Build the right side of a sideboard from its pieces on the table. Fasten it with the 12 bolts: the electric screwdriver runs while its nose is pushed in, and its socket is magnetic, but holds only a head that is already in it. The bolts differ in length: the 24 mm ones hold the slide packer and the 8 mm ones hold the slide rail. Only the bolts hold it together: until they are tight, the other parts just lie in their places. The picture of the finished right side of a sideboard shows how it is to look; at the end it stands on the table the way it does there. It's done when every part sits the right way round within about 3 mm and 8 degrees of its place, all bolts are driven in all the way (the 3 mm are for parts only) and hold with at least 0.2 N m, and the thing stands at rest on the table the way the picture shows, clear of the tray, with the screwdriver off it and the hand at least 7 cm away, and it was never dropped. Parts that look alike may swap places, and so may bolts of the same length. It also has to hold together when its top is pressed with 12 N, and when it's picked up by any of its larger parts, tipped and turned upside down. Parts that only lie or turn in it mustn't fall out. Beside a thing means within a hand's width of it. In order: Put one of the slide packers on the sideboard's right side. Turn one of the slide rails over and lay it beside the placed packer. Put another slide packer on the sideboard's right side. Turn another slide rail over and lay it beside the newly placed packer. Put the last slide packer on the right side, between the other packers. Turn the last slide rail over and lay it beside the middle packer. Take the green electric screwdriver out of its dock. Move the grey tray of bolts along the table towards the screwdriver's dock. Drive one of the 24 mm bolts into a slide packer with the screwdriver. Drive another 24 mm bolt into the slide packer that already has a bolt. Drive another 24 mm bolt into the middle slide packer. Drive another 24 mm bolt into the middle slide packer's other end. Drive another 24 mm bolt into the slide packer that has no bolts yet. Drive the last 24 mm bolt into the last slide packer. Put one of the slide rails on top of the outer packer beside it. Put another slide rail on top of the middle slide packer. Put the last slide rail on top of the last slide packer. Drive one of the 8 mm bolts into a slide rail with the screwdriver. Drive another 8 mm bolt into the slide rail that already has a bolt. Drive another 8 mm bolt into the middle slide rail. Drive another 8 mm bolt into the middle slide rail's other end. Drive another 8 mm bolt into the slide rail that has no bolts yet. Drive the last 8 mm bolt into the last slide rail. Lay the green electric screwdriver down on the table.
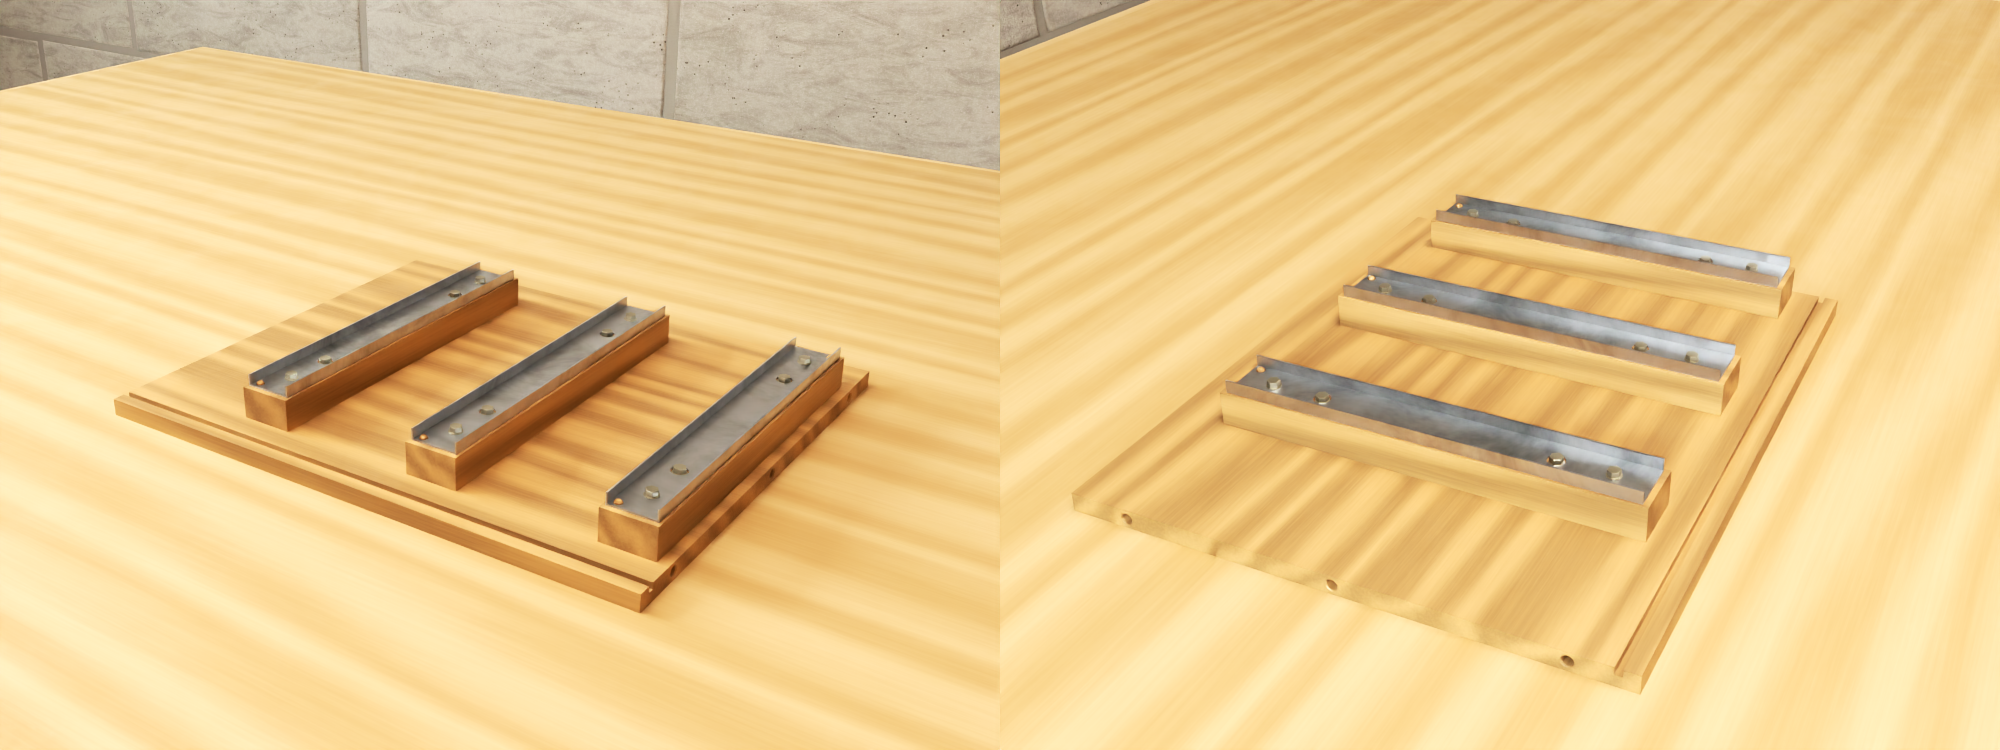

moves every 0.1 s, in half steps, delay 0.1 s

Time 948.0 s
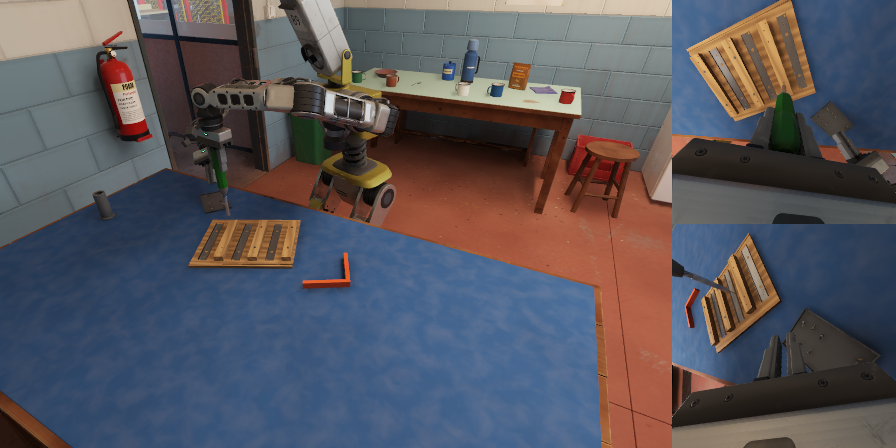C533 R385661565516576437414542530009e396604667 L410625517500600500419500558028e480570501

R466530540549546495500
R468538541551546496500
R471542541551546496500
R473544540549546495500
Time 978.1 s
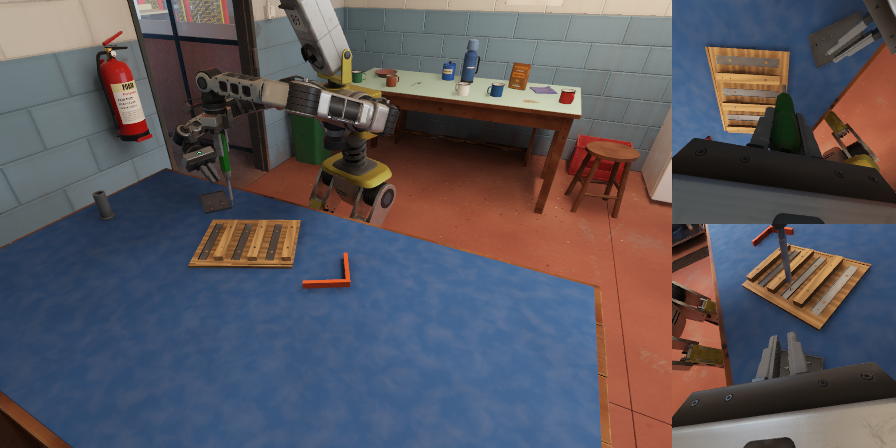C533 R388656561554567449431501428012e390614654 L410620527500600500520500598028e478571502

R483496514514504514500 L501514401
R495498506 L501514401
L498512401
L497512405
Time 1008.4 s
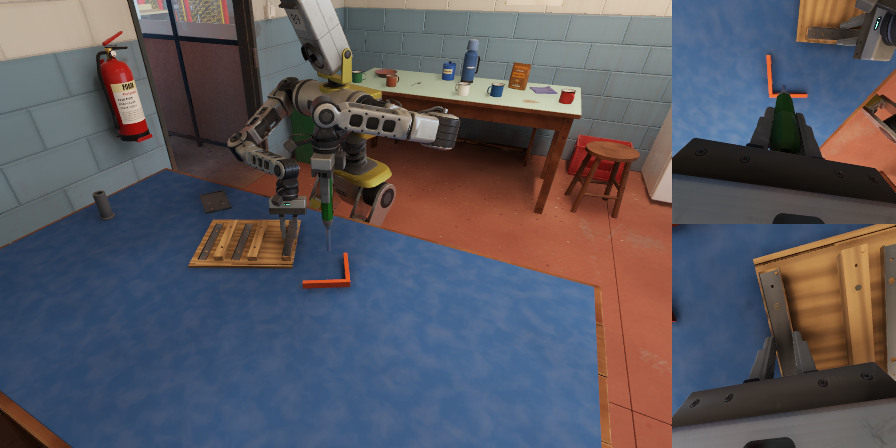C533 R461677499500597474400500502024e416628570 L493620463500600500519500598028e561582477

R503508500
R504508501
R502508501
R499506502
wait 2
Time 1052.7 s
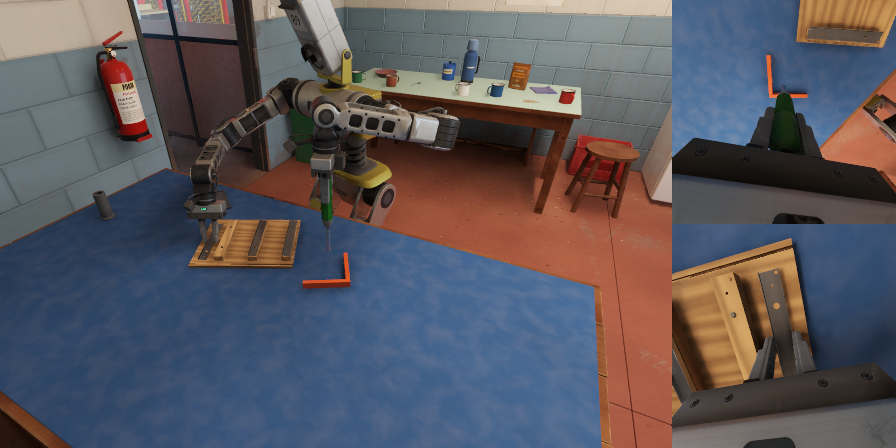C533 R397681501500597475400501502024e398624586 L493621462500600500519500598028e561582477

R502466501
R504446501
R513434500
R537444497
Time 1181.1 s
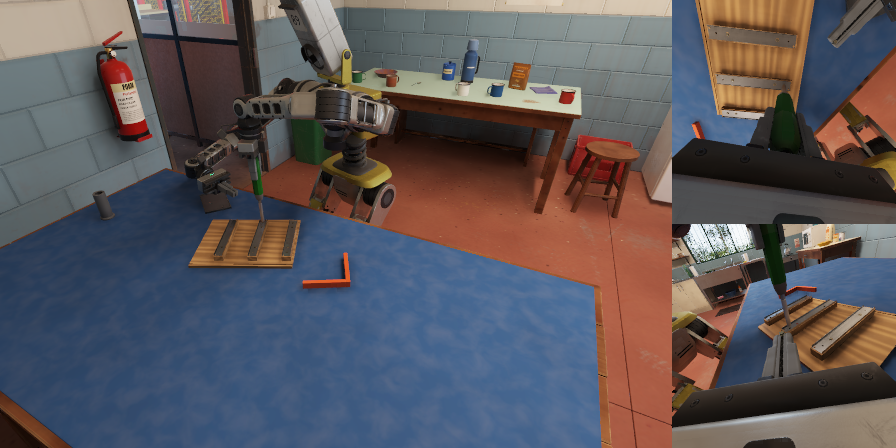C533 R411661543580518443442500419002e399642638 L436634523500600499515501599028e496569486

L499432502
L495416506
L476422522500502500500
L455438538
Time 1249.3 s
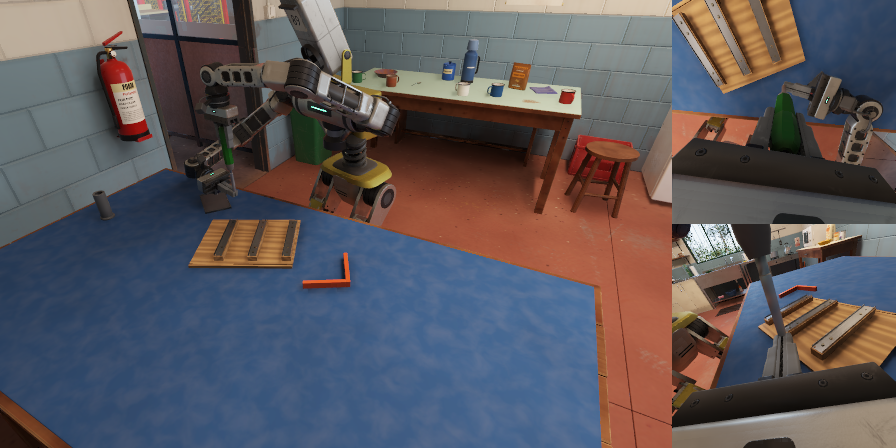C533 R411661543580519443442500419001e399642638 L410617543500600499418501558028e476560516

hold
hold
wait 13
R500500500500500500514
R500500500500500500511
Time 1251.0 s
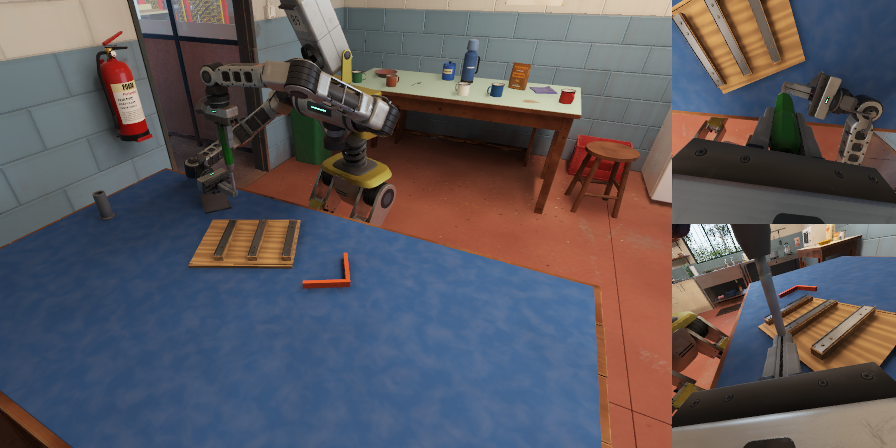C533 R411661543580519443442500419015e399642638 L410617543500600499418501558028e476560515

R495498503
R483496514
R467494527505502507500
R452490538516506519500
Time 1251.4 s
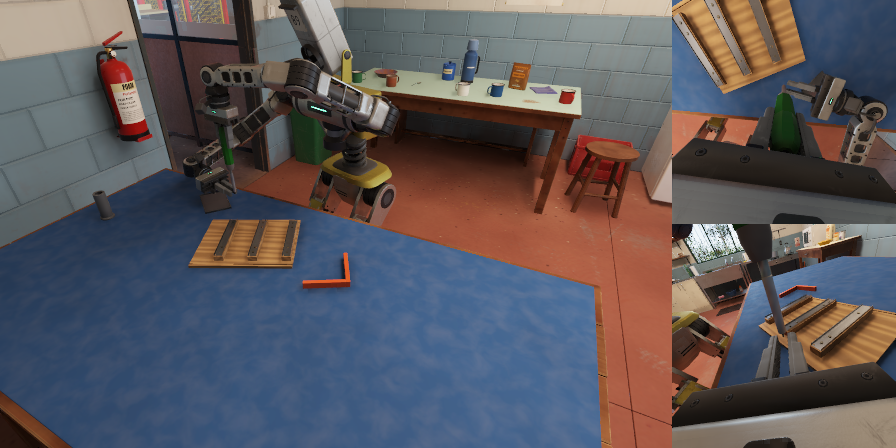C533 R408660545580520443442500419012e398641639 L410617543500600499418501558028e476560515

R444486544525510529500 L499498492
R441486547533512539500 L501502474
R441488547535514543500 L500508450
R441488547535514543500 L499514428
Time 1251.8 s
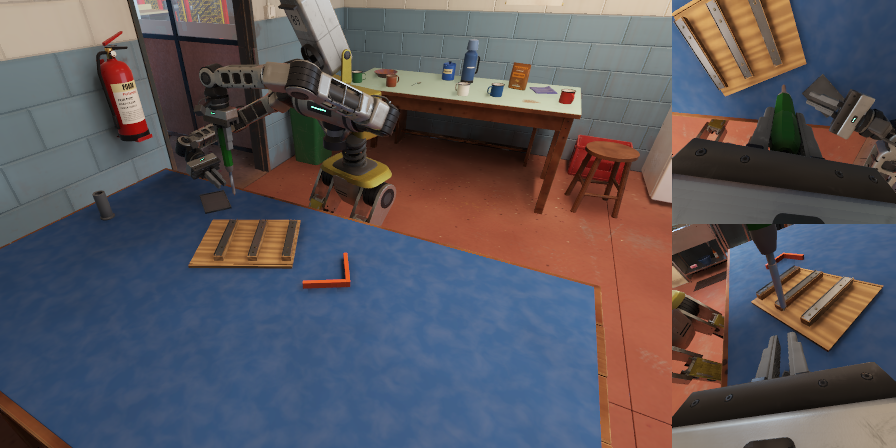C533 R396657555567549444435501424012e394630647 L410618539500600499418501558028e477560514

R448488542533512536500 L496516412
R460488532526508528500 L497514405
R476494519516506519500 L497514405
R491498511506502508500 L498516407
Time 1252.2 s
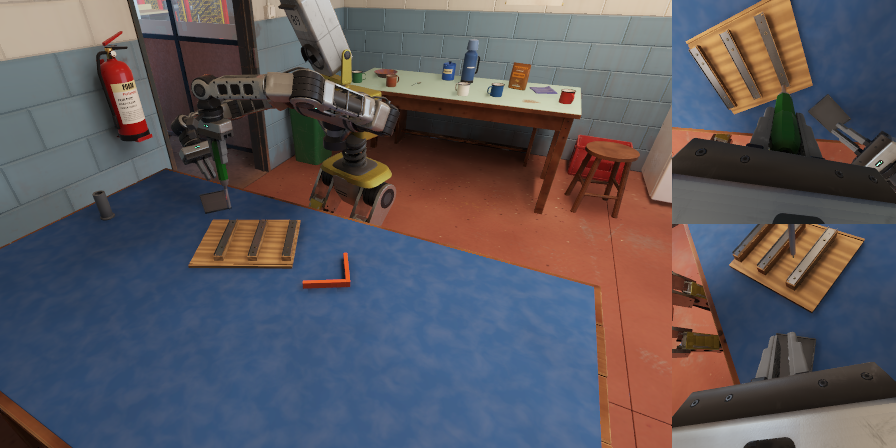C533 R385655562547575453429500429012e391619653 L409621520500600500418501558028e480564506

L497516408
L497516408
L497516408
L500516411
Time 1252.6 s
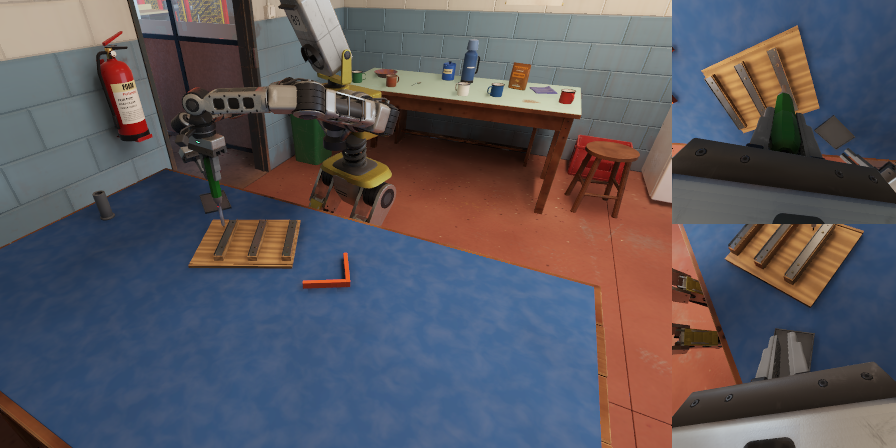C533 R385655563545576454429500430012e391618654 L409626499501600500419501558028e481569500

L501514419
L501510438
L498506462
hold
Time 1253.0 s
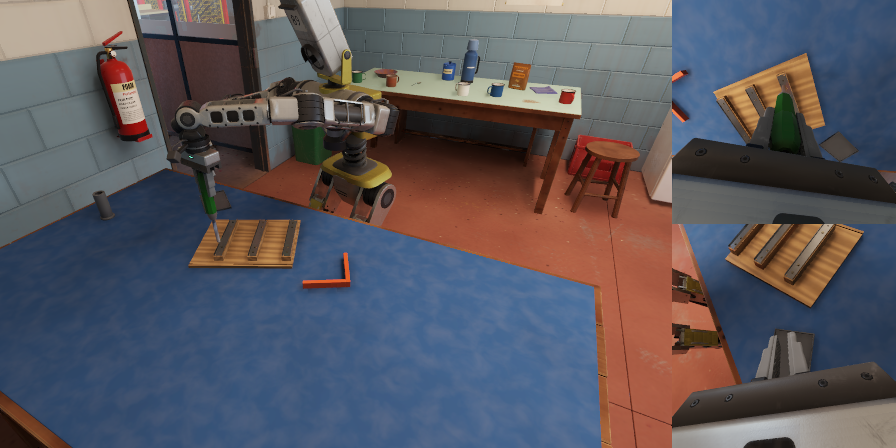C533 R385655563546576454429500430012e391618654 L409629484501600500418501558028e480575499

L500498497
hold
hold
hold
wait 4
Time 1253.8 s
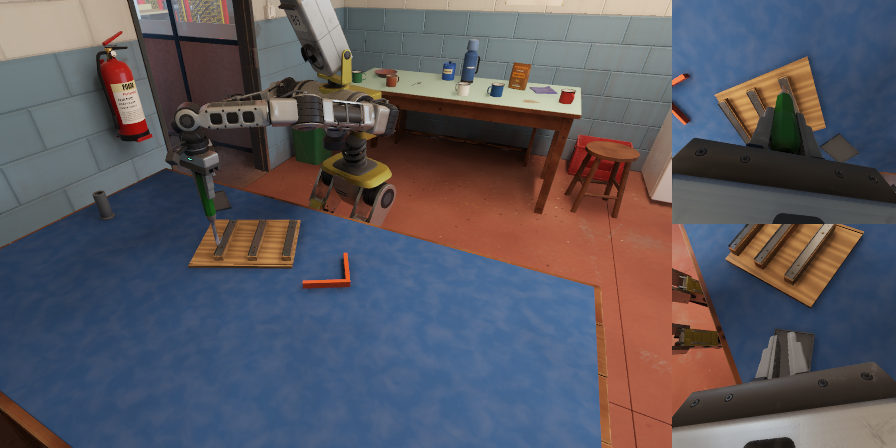C533 R385655563546576454429500430012e391618654 L409629482501600500418501558028e479576499

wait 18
L500504500
L500512500
L500518500
L500520500
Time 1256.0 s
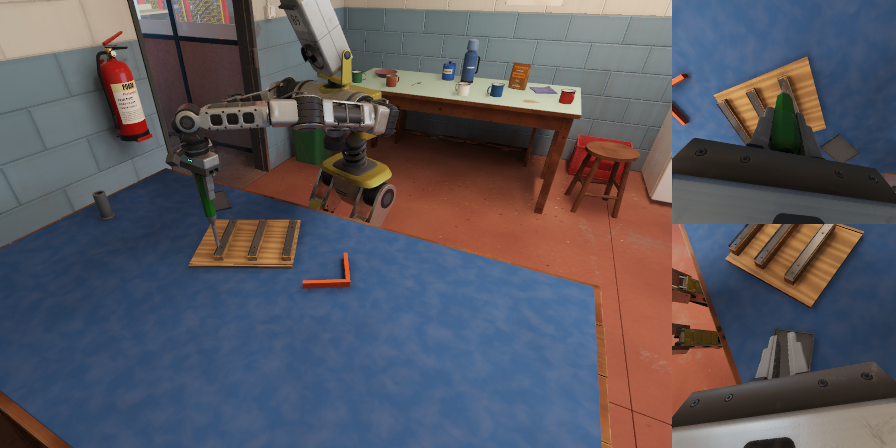C533 R385655563546576454429500430012e391618654 L409630482500600499419501558028e479577499

L500516500
L501508498
L501504498
L500504500
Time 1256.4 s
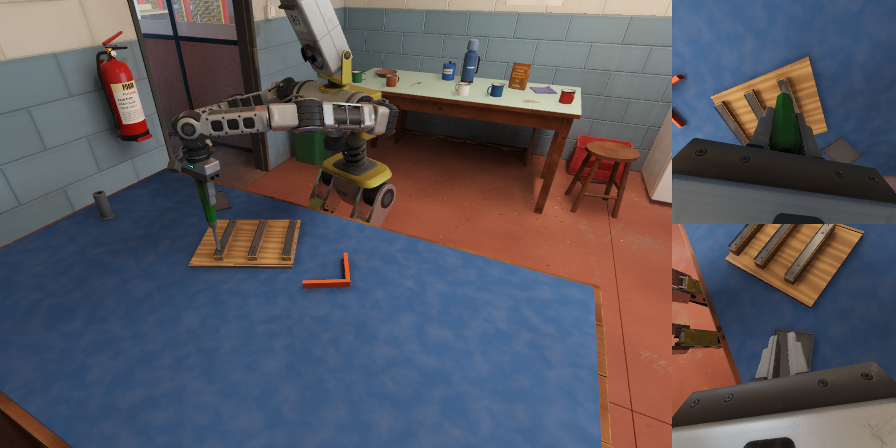C533 R385655563546576454429500430012e391618654 L409634482501600499419501558028e479579498

hold
L503498503
L502498501
L496498502
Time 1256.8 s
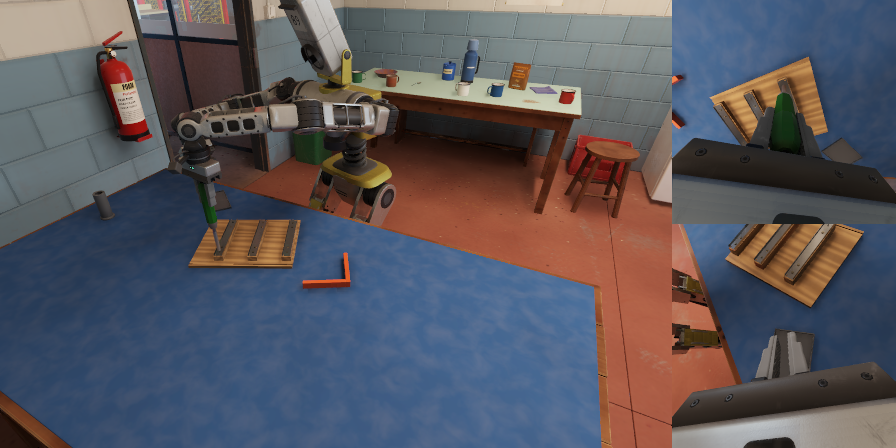C533 R385655563546576454429500430012e391618654 L409635482500600499419501558028e480579497

L496498499
L500498494
L505498497
L507498504
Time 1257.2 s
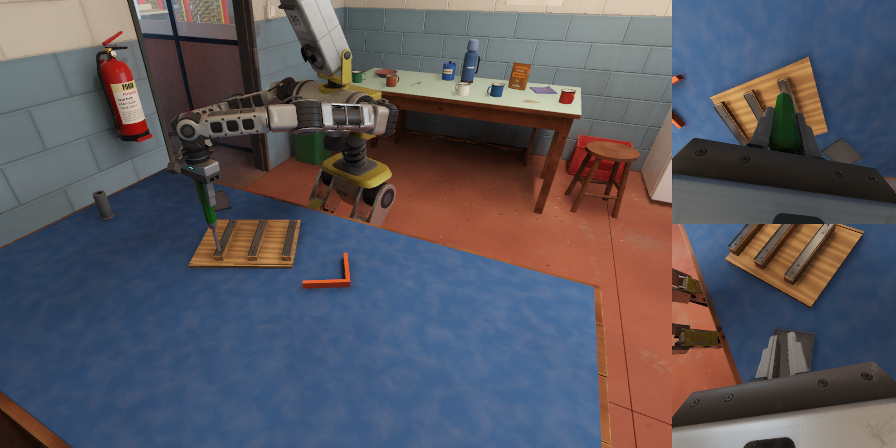C533 R385655563546576454429500430012e391618654 L409635482501600500419501558028e479579498

L503498505
L495498503
L493500499
L501500496
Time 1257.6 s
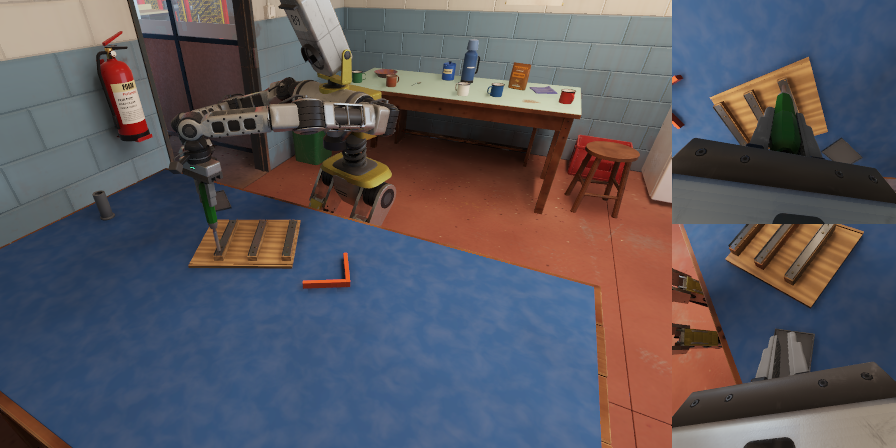C533 R385655563546576454429500430012e391618654 L409635482500600499418501558028e479579498

L504500495
L503500500
L500502503
L499502502
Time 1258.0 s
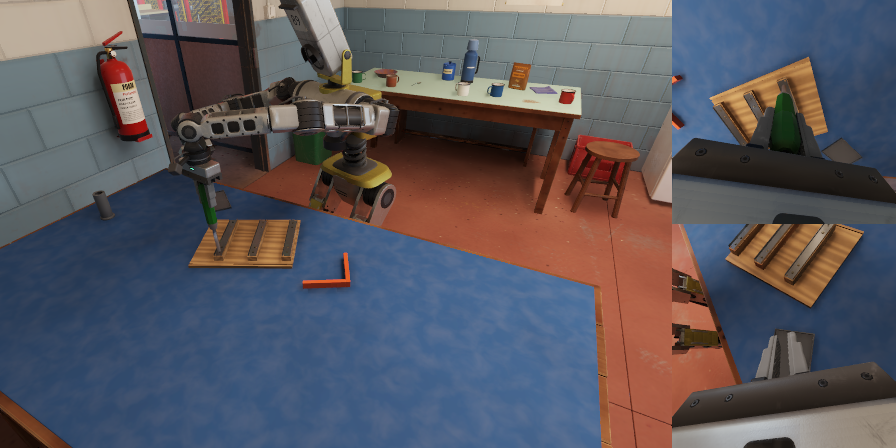C533 R385655563546576454429500430012e391618654 L409636482500600500419500558028e479579497

hold
L500500500
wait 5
L500504500
L500506500
L500510500
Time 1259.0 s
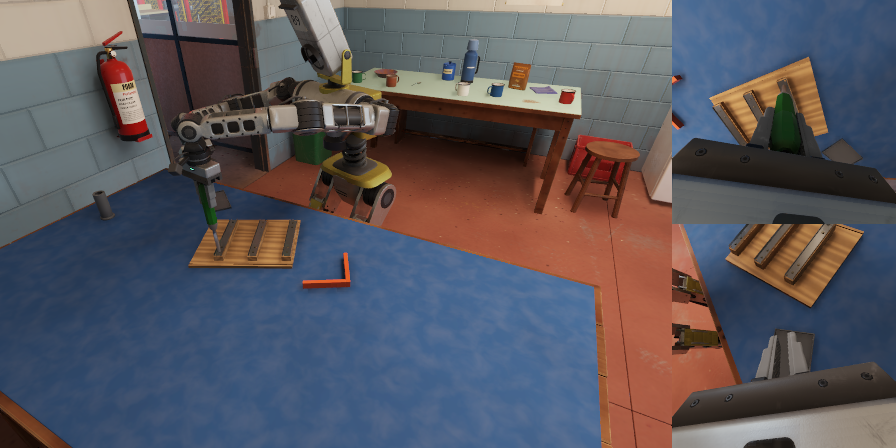C533 R385655563546576454429500430012e391618654 L409636482500600500418501558028e479580498

L500512500
L500512500
L500512500
L500512500
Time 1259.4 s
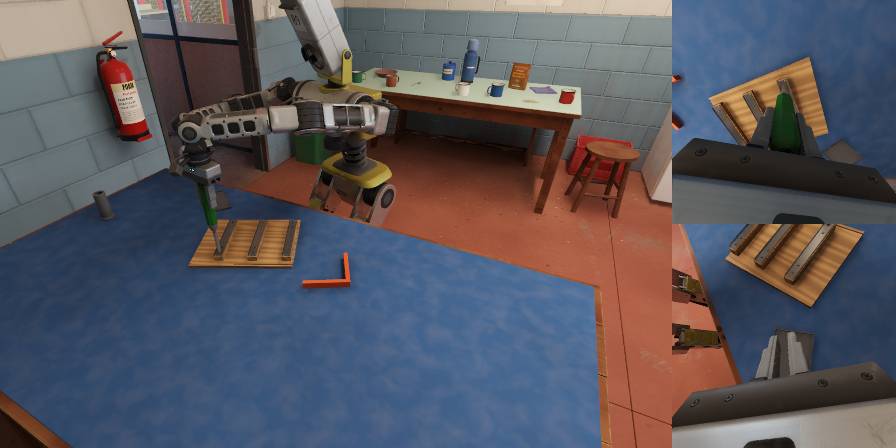C533 R385655563546576454429500430012e391618654 L409637482500600499418501558028e479580497

hold
hold
hold
L500512500
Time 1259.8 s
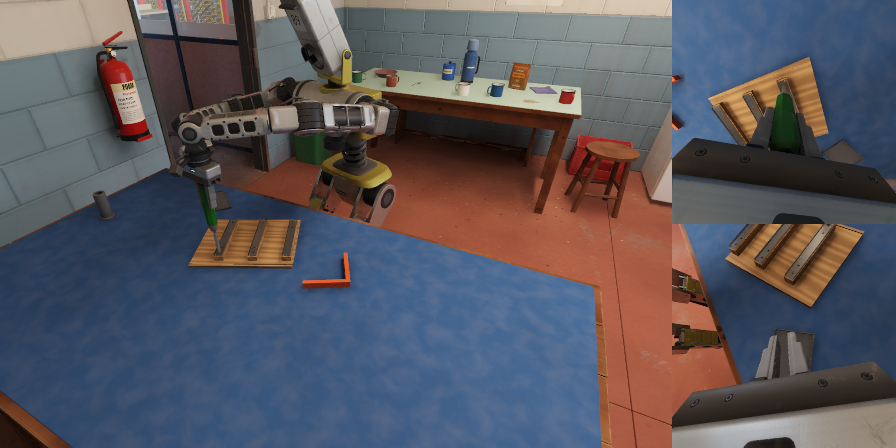C533 R385655563546576454429500430012e391618654 L409637482500600499418501558028e479580497

hold
hold
hold
hold
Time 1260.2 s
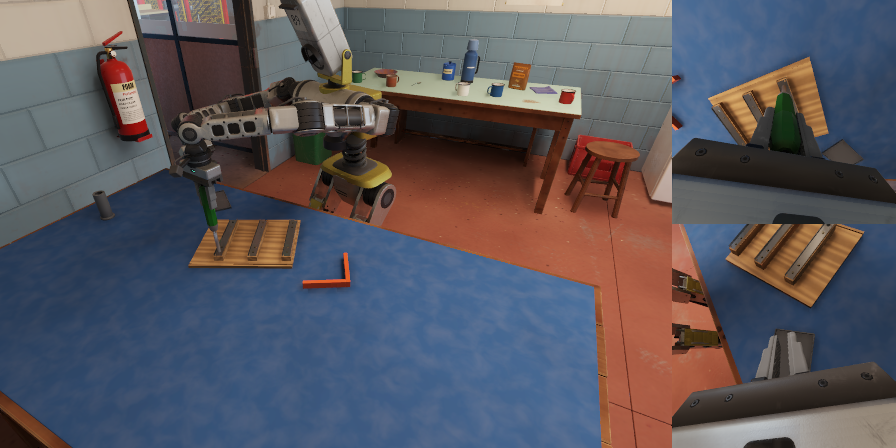C533 R385655563546576454429500430012e391618654 L409637482500600499418501558028e479580497

hold
hold
hold
L500512500
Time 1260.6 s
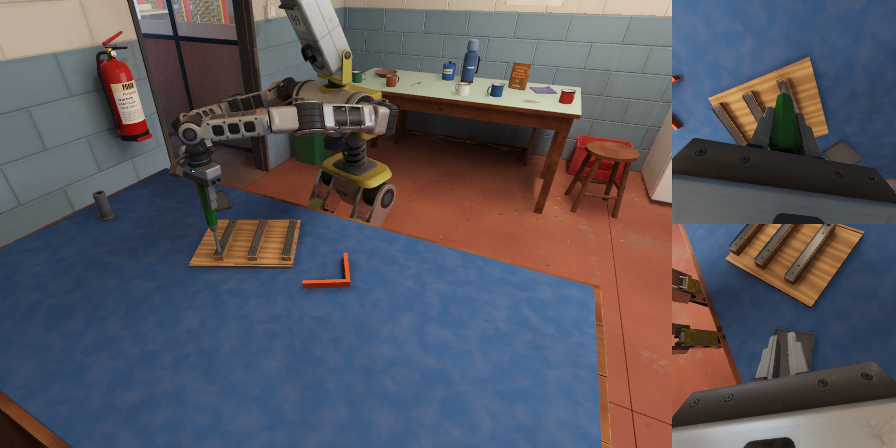C533 R385655563546576454429500430012e391618654 L409637482500600500418501558028e479580497

hold
hold
hold
hold
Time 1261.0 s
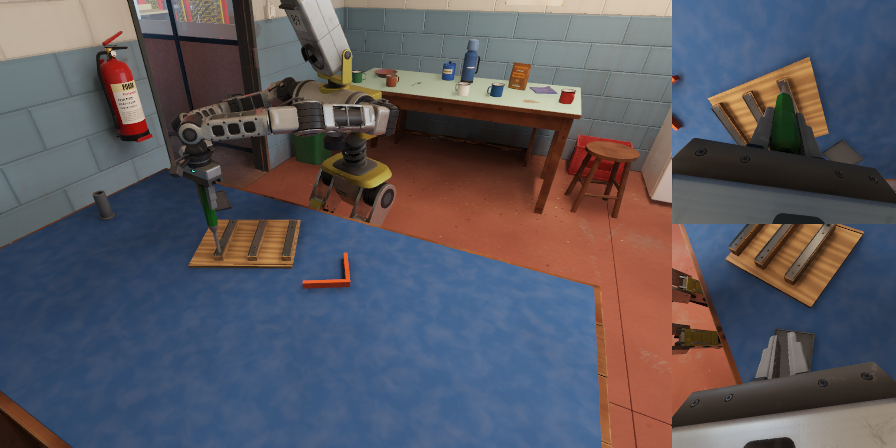C533 R385655563546576454429500430012e391618654 L409637482500600499418500558028e479580497

hold
hold
hold
hold
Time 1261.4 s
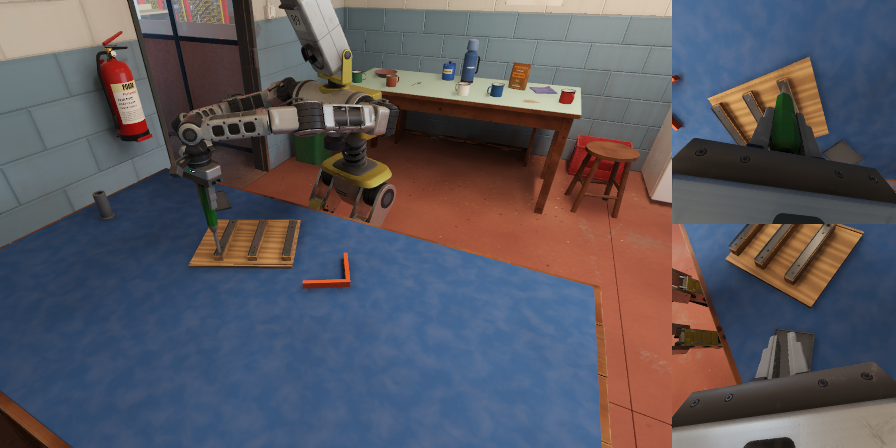C533 R385655563546576454429500430012e391618654 L409637482500600500418500558028e479580497

hold
hold
hold
L500512500
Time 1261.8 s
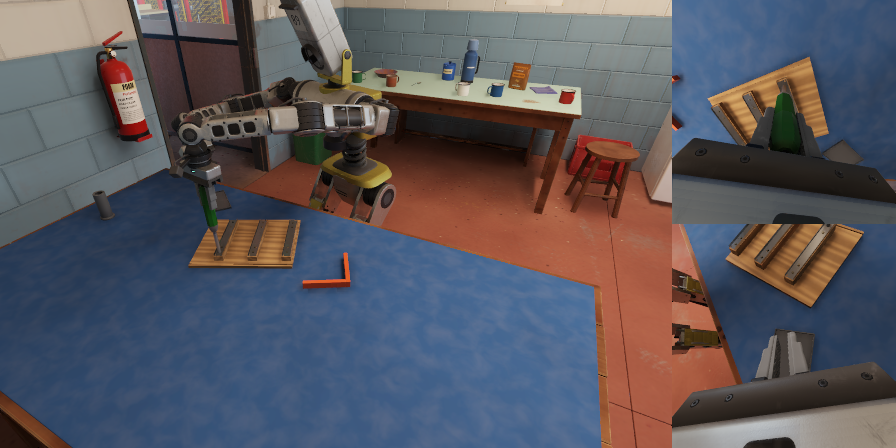C533 R385655563546576454429500430012e391618654 L409637482500600500418500558028e479580497

hold
hold
hold
hold
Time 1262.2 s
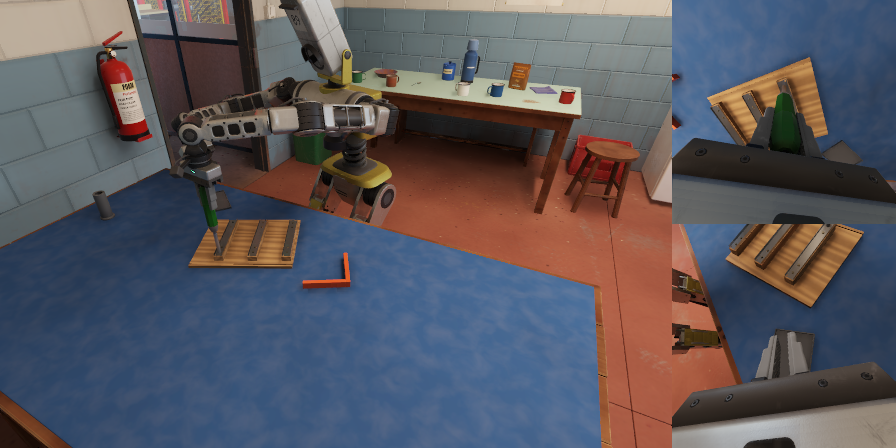C533 R385655564546576454429500430012e391618654 L409638482500600500418500557028e479580497

hold
hold
hold
hold
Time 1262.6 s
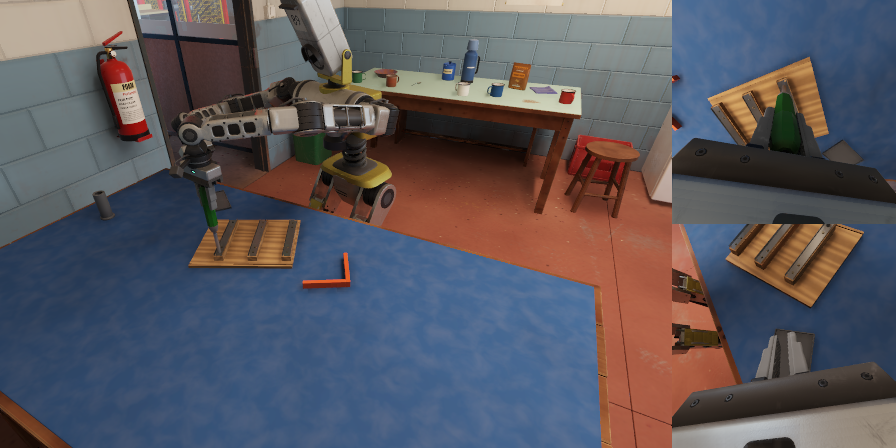C533 R385655564546576454429500430012e391618654 L409638482500600500418500558028e479580497

L500508500
L500500500500496500500
L500492500500490500500
L500488500
L500486500
